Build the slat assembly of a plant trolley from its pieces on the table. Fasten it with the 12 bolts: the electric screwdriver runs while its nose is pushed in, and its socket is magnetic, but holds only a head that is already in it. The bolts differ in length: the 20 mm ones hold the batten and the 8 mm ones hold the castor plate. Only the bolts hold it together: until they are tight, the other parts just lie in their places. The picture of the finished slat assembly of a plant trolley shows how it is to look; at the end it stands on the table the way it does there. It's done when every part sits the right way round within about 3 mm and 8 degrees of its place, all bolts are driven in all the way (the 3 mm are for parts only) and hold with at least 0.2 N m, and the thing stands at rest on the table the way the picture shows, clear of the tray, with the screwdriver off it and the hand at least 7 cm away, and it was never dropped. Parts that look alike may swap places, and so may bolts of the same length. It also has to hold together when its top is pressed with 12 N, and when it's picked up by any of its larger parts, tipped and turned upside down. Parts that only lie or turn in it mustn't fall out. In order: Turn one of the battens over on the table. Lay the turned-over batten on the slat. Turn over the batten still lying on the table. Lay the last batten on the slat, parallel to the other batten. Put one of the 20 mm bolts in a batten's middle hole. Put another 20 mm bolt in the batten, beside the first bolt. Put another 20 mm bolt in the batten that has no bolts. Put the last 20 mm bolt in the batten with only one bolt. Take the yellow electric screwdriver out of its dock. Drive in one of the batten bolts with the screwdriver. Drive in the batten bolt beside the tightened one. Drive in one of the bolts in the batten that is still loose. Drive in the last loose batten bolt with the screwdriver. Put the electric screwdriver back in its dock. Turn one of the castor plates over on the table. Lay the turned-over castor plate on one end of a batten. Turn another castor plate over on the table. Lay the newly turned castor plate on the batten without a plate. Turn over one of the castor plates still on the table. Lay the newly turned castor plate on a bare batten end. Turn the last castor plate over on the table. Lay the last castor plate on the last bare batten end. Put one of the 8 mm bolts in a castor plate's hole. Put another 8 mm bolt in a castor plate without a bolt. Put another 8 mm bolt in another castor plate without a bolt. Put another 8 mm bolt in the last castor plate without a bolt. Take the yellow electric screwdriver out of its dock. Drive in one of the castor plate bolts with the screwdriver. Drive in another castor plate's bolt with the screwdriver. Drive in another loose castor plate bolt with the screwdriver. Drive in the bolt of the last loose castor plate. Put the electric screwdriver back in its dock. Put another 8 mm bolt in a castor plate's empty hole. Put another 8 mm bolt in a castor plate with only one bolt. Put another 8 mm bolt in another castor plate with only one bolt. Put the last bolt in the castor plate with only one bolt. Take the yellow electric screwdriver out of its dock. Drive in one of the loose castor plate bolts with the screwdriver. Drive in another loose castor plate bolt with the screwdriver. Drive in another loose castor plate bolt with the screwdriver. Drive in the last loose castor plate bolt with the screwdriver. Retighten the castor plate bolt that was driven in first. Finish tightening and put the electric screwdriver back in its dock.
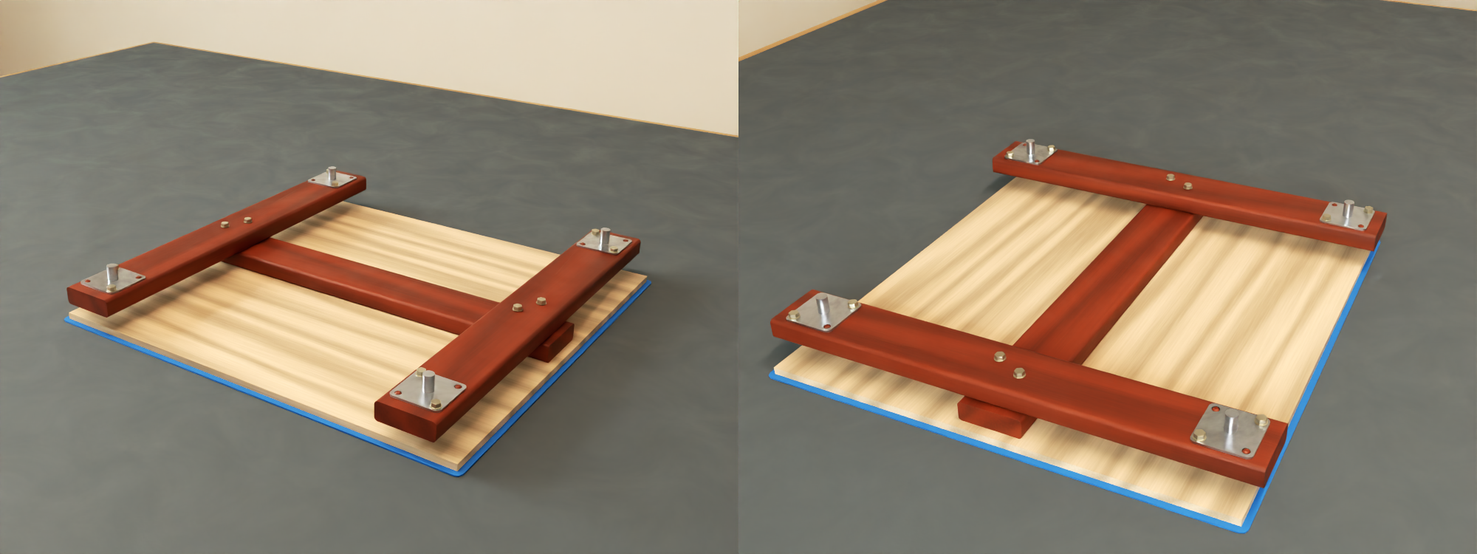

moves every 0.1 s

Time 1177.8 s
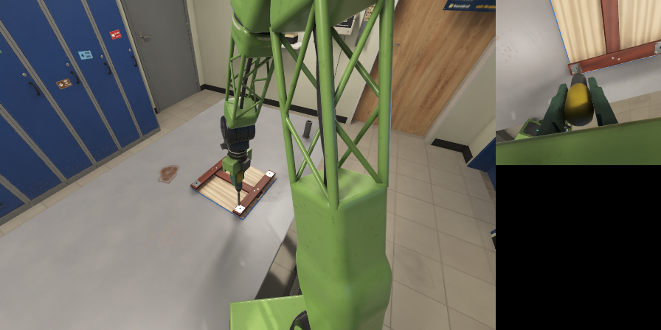C543 R492644381498600502558499582034e518482328 E495542

hold
hold
hold
hold
hold
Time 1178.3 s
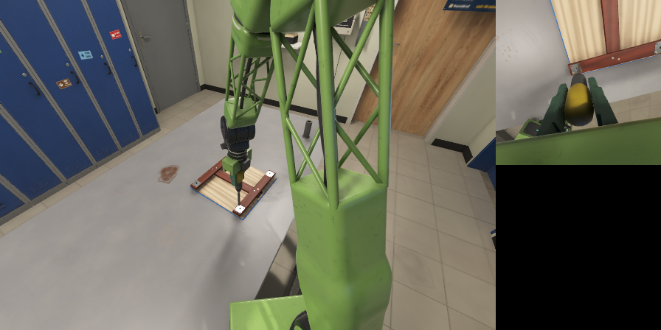C543 R492644381498600502558499582034e518482328 E495542

hold
hold
R500502500
R500503500
hold
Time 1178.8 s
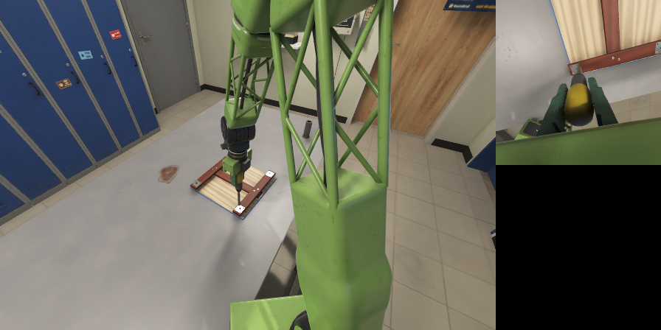C543 R492645381498600502558499582034e518482329 E495542

hold
R499502500
R499503500
hold
R500502500
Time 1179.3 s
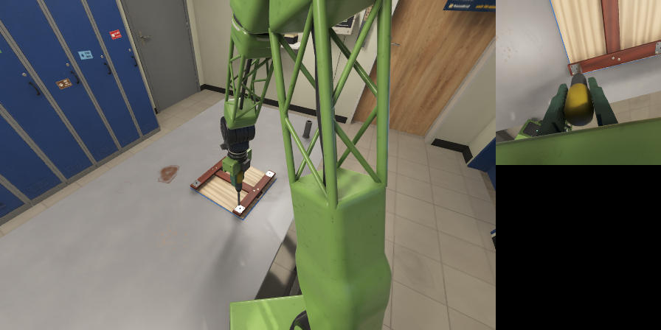C543 R492645381498600502558499582034e517482329 E495542

R500503501
hold
hold
R499502500501500500500
hold
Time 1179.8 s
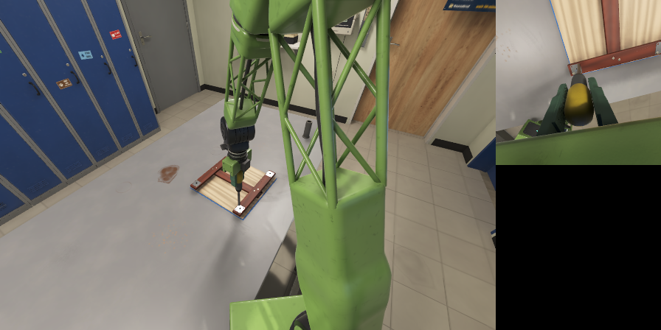C543 R492645381498600502558499582034e517482329 E495542

R498503500
R499503499
hold
R500502499
hold
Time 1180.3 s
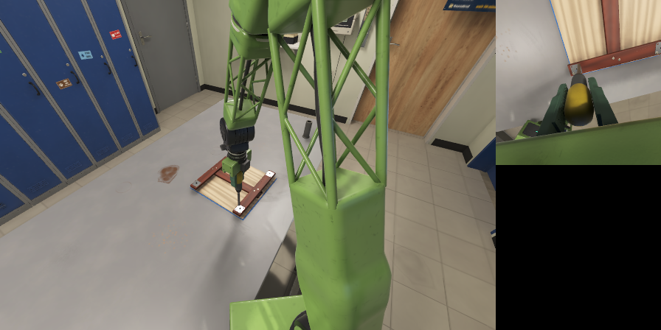C543 R491646380498600503558499582034e517482329 E495542

R501503499
hold
R501502500
R501502501
R501503501
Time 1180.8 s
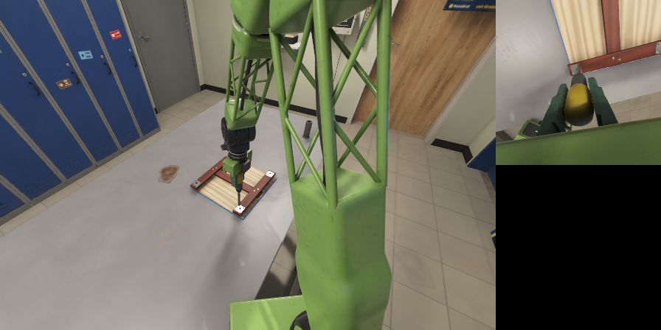C543 R492646380498600502557499582034e518482329 E495542

R500503501
hold
hold
R499502500
R499503500
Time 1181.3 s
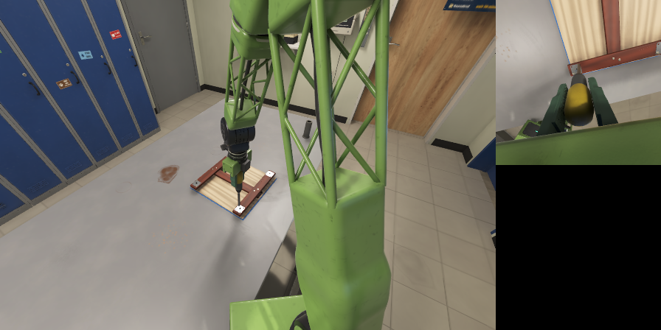C543 R492646381498600502558499582034e517483329 E495542

hold
R500502500
hold
hold
hold
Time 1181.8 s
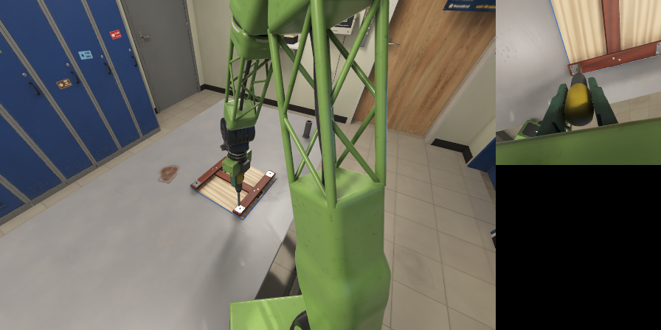C543 R492646381498600502557499582034e517483329 E495542

hold
hold
hold
hold
hold
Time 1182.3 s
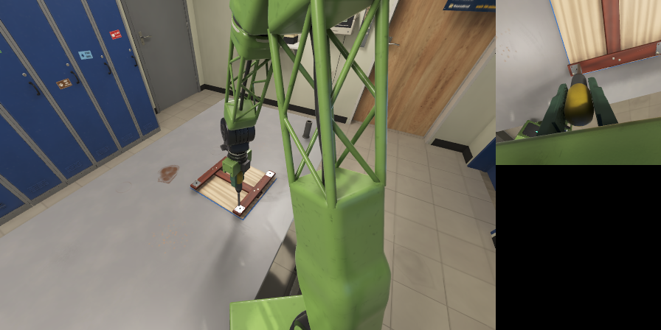C543 R492646381498600502558499582034e517483329 E495542

hold
hold
hold
hold
hold
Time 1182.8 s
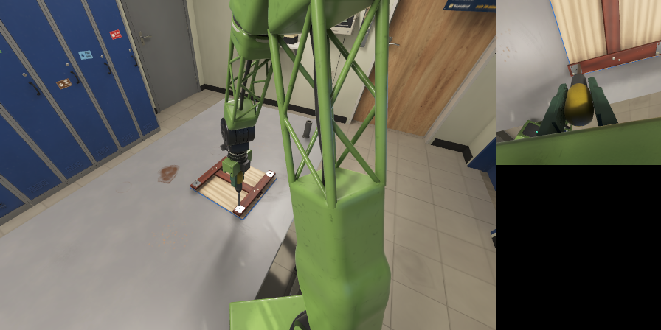C543 R492646381498600502558499582034e517483329 E495542

hold
hold
hold
hold
hold
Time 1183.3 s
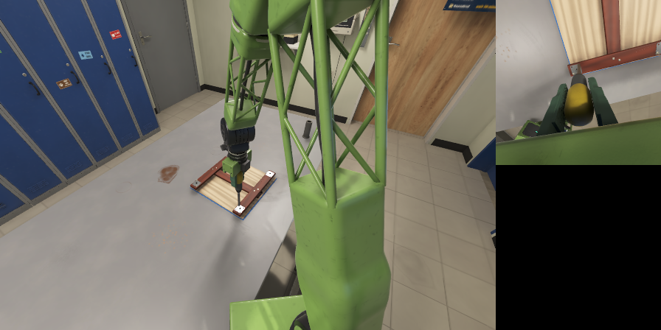C543 R492646381498600502558499582034e517483329 E495542

hold
hold
hold
hold
hold
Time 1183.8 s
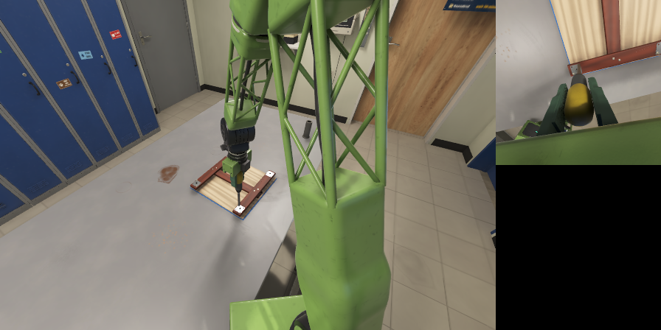C543 R492646381498600503558499582034e517483329 E495542

hold
hold
hold
hold
hold
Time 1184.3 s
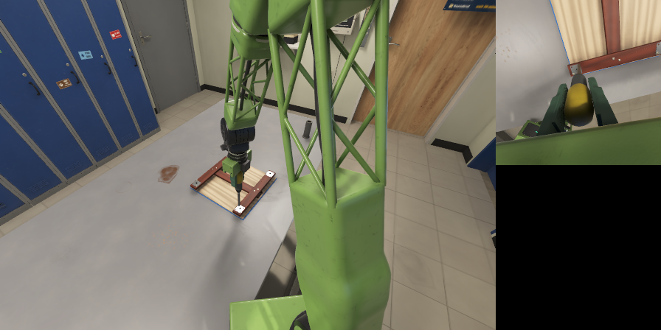C543 R492646381498600503558499582034e517483329 E495542

hold
hold
hold
hold
hold
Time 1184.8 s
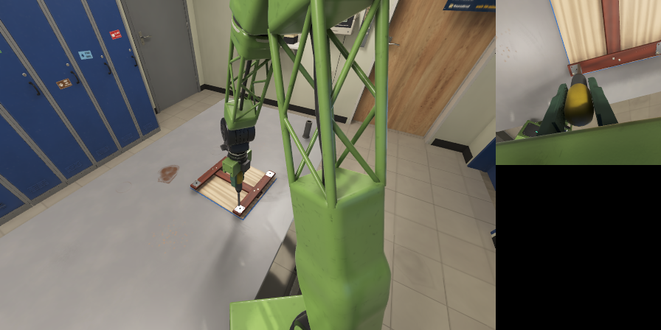C543 R492646381498600503558499582034e517483329 E495542

hold
hold
hold
hold
hold
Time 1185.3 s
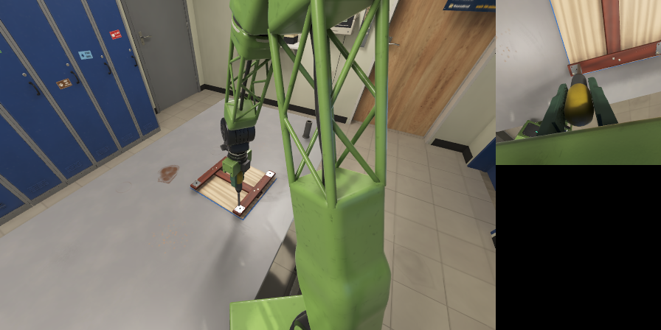C543 R492646381498600503558499582034e517483329 E495542

hold
hold
hold
hold
hold
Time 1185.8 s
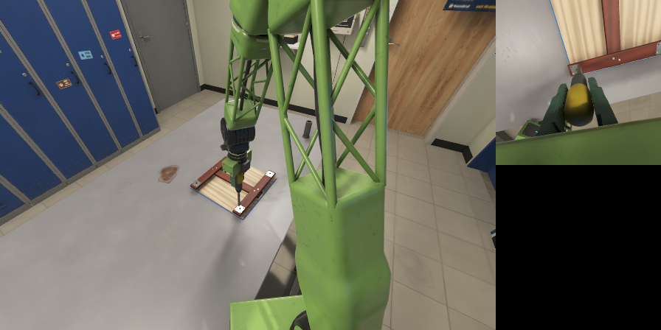C543 R492646381498600503558499582034e517483329 E495542

hold
R500500500
R499497500
R499495500
R500493500
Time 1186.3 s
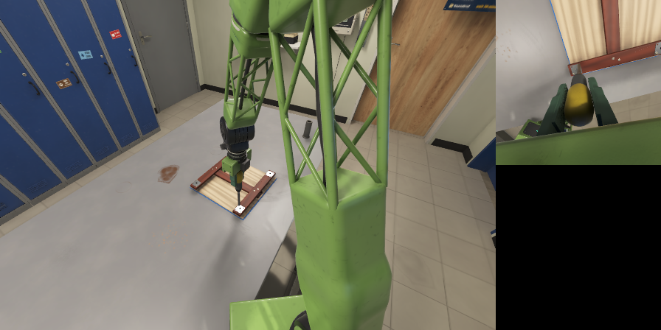C543 R491645380498600502557499582034e518482328 E495542

R500486500
R500481500
R500481500
R500483500
R500490500
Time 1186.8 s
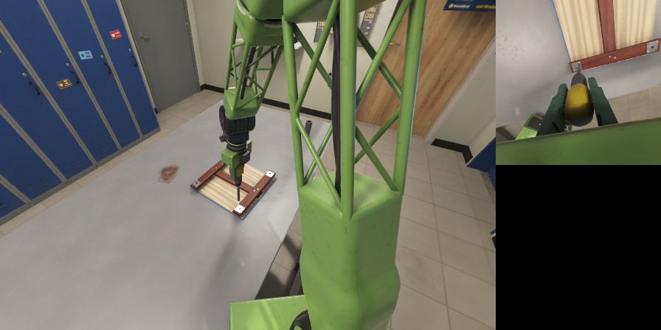C543 R491636381498600503558499582034e521479321 E495542

hold
hold
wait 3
B497502505
B489508519
B478516537
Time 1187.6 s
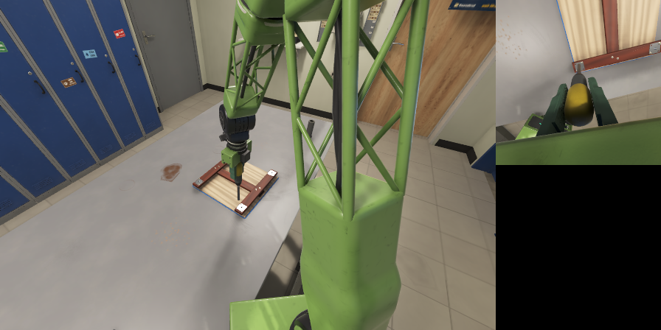C543 R491636380498600502558500582034e521478320 E495542

B471521549
B471523550
B478520542
B487512525
hold
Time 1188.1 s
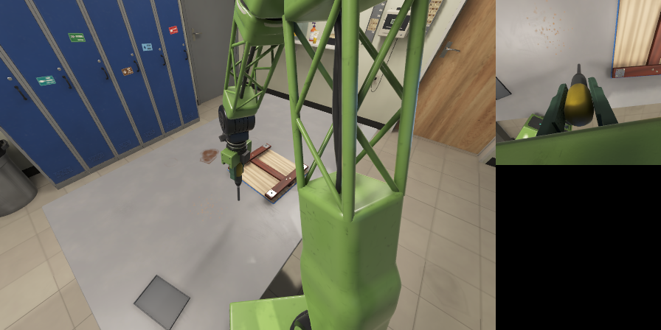C543 R491635381499600503558499582034e522478321 E495542

hold
hold
hold
hold
hold
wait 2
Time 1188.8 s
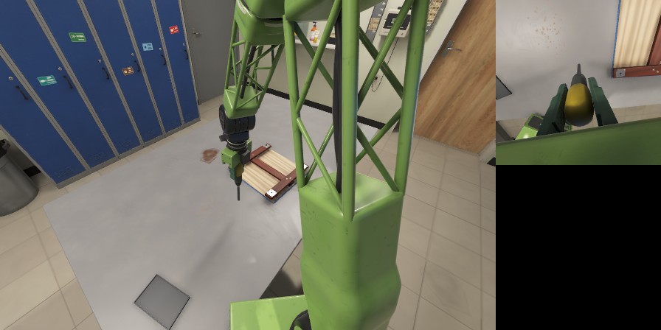C543 R491636380498600503558499582034e521478320 E495542

hold
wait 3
R500499503
R499498511500501500500
R498498522500502500500
R497497533500502500500
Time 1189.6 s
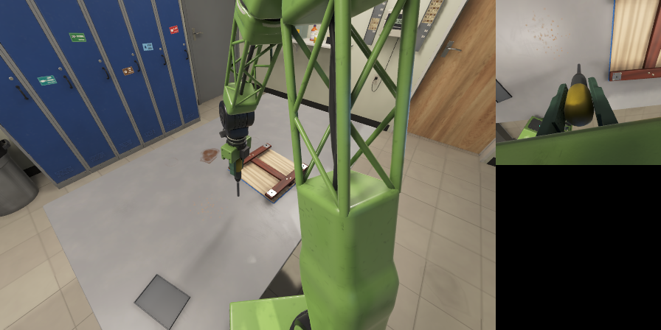C543 R491635387498600502559499581034e521479323 E495542

R497498541500503500500
R497500546501504500500
R497502547501504500500
R498502549500503500500
R498503550500503500500
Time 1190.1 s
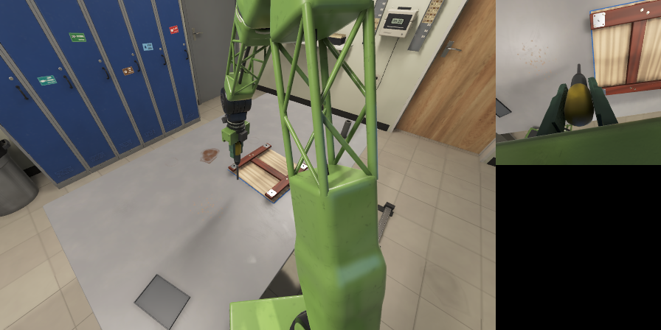C543 R489635414498600502564500577034e519487339 E495542

R497504550501504500500
R496504549501504500500
R496505548501504500500
R496506546501503500500
R496507542501503500500
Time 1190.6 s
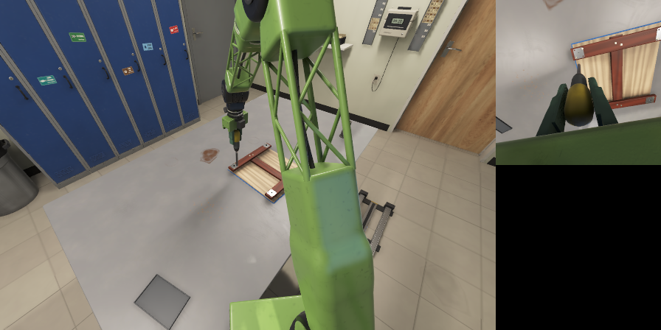C543 R487638440499600503569499572034e516498357 E495542

R497508536500503500500
R498506527500502500500
R499503516
R499500506
hold
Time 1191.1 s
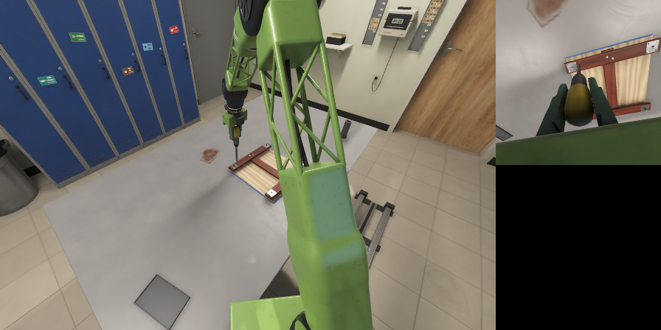C543 R486641451499600503571499570034e515504366 E495542

R500499500
hold
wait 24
R502496501499501502500
R505491504498501504500
R510493507495500507500
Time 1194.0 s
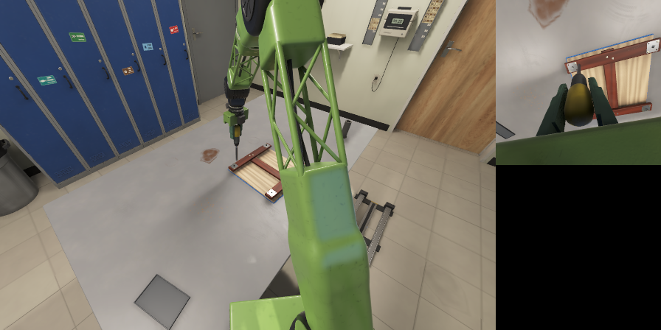C543 R487640451497600502572501570034e517504366 E495542

R514499511493500510500
R513504511493500509500
R508505506495500506500
R504505502498500503500
hold
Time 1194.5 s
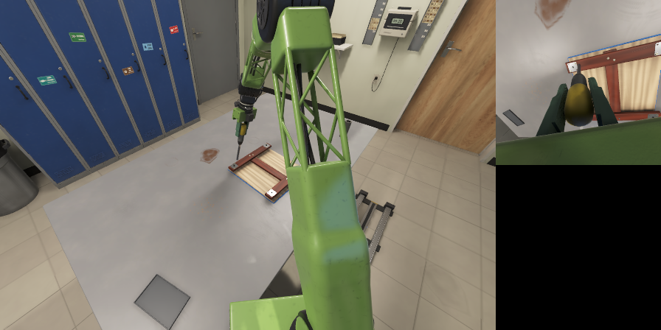C543 R492641455483598492570518569034e524509373 E495542

hold
hold
hold
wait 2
R500499500500500501500
hold
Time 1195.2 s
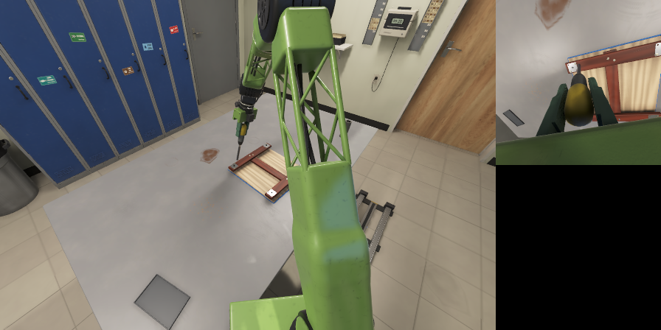C543 R492641456482598492570519569034e524509373 E495542

hold
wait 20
R498499499
R493500497500500499500
R491500496
R493502496
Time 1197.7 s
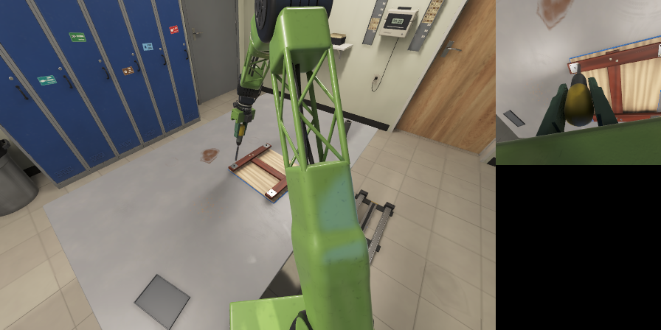C543 R490641455483598492570518569034e522508373 E495542

R497503497
R498504499
R499503499
hold
hold
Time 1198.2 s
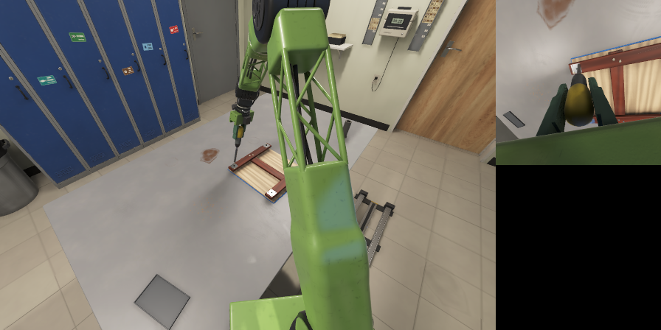C543 R489643454483598492570518569034e521509373 E495542

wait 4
R500500500
R500501500
R500502500
R500502499
R500501499
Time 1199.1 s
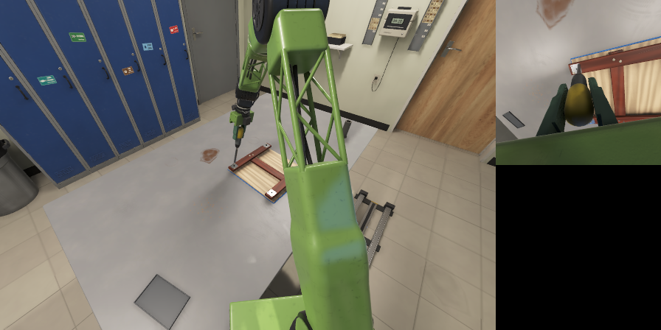C543 R489644453483598492570518569034e521509373 E495542

R500501500
R500501500
R500501500
R500502500
hold
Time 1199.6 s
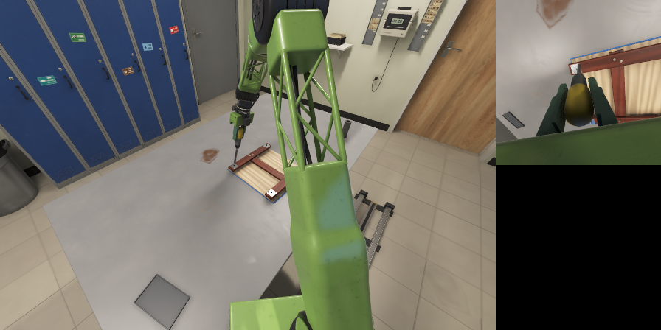C543 R489645453483598492570518569034e521510374 E495542

R499503500
hold
hold
hold
hold
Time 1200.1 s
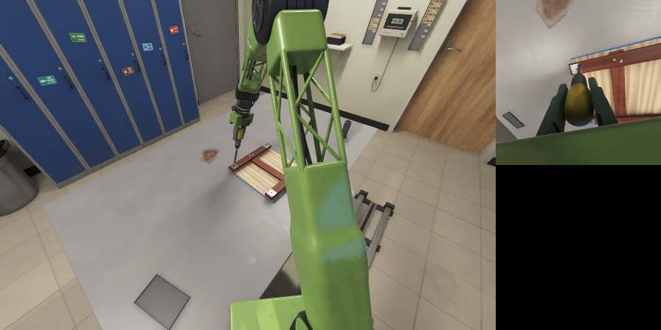C543 R488645454483598492570518569034e521510374 E495542

hold
hold
hold
R499502499501500499500
R498501499502500498500
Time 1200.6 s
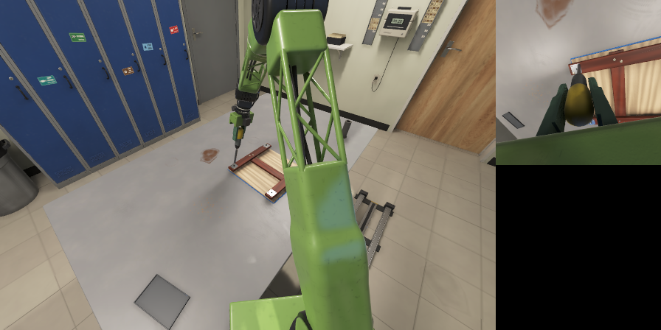C543 R488645453483598492570518569034e521510374 E495542

R497500498502500497500
R496500498502500497500
R496500497502500497500
R496500497503499497500
R496500498502500498500
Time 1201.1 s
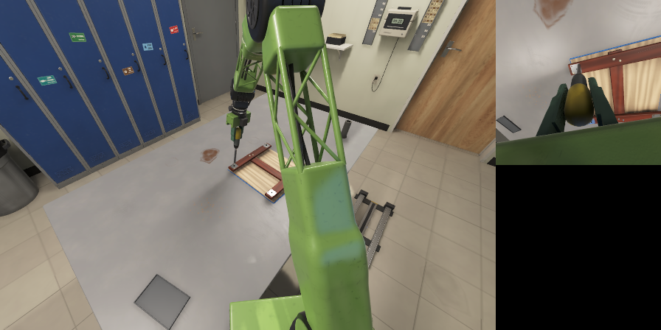C543 R486644452489599496571511570034e518508371 E495542

R497501498502500498500
R497501498502500497500
R496500497503500497500
R496501497503500497500
R497501497502500497500
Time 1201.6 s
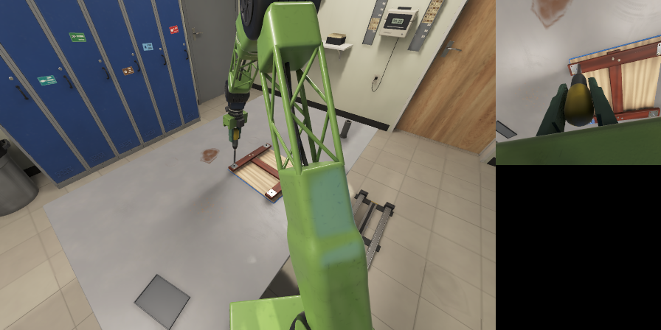C543 R485644451493600500571505570034e515506368 E495542

R497501498502500497500
R496501498502500497500
R497501498502500498500
hold
hold
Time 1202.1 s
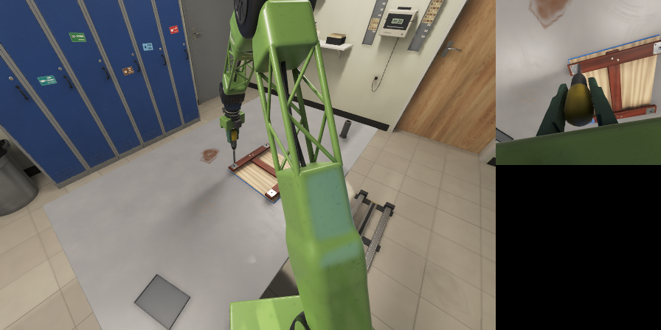C543 R483644449498600503571499570034e513505366 E495542

hold
hold
hold
hold
hold
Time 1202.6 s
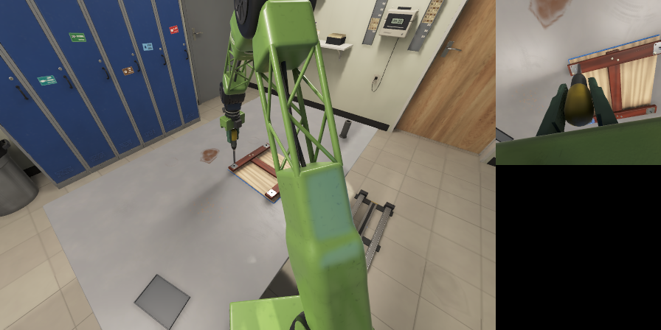C543 R483644449498600503571499570034e513505366 E495542

hold
hold
R500502500
R500503500
hold
